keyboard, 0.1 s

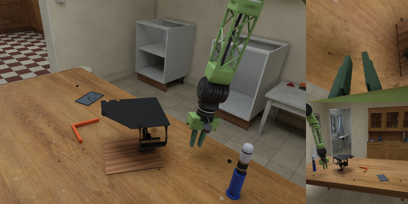R 198 580 705, -14 99 -10, -97 -15 -18, 22. Base. Camera 643, 3 48 88, 100 -5 0

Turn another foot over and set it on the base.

> d14 f4 s1 i1 e3 l2
